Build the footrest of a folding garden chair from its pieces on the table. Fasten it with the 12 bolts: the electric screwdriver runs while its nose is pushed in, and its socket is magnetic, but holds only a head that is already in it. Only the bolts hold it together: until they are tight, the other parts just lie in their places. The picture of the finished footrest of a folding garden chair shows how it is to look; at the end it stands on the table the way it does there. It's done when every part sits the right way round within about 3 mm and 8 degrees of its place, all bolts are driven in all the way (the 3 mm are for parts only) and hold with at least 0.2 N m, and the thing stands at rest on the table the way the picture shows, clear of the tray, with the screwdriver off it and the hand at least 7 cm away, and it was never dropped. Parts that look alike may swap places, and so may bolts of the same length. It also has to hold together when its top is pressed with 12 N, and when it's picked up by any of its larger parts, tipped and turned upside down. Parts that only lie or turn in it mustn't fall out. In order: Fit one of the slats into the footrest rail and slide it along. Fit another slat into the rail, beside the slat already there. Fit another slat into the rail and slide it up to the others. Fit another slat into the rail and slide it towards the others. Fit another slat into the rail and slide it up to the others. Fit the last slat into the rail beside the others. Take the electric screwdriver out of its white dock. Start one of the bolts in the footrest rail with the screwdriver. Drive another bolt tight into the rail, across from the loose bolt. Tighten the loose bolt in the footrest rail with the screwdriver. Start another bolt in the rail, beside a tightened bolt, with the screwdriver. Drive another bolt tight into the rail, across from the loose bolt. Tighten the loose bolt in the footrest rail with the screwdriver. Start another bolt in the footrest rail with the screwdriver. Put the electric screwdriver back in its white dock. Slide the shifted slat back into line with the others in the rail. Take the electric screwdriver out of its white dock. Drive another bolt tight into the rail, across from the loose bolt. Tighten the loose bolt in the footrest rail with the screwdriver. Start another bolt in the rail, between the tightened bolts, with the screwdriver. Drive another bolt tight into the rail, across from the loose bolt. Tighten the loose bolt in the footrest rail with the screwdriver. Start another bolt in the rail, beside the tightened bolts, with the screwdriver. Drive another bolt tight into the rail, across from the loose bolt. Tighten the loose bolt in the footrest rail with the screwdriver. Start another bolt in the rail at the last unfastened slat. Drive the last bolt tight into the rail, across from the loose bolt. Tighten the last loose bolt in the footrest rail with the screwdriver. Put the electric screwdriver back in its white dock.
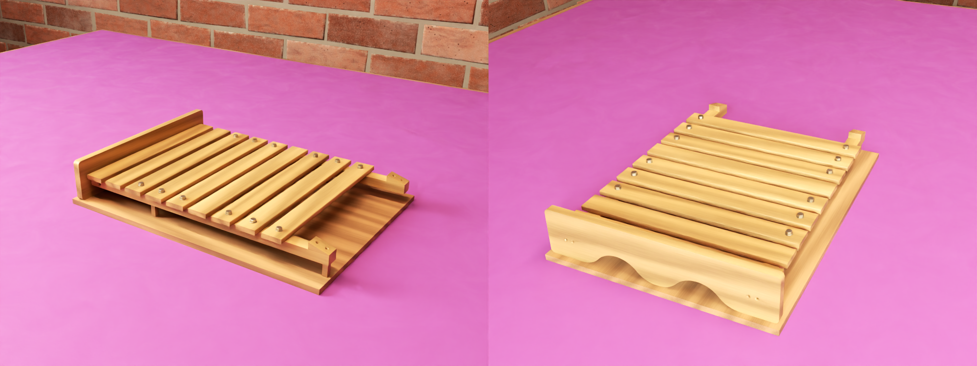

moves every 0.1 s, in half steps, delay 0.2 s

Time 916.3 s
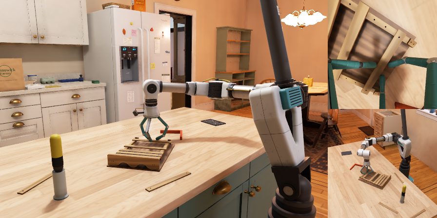C511 R483604557500600499524500597036t500476667i521512667m479512667e568537581

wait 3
Rt500505500i496497500m504498500
hold
Rt500505500i496498500m504498500
Rt500499500i496498500m504497500
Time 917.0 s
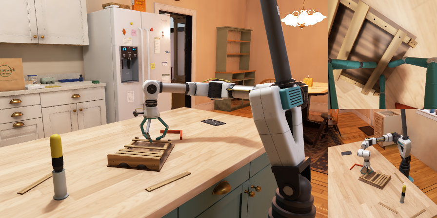C511 R483604557500600499524501597033t500477667i520512667m480512667e568537581

Rt500501499i498499499m502499499
Rt500504499i496497498m503498498
hold
Rm502498499
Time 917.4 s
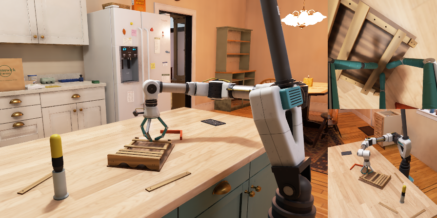C511 R483604557500600499524501597023t500481667i515509667m485509667e568537580

hold
Rt500504498
hold
hold
Rm501497499
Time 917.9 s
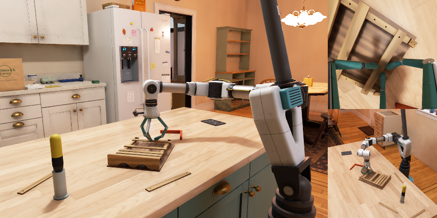C511 R483604557500600499524501597022t500481667i514509666m487509666e568537580

Rm501497500
hold
hold
R500490497
R500482497m500497499
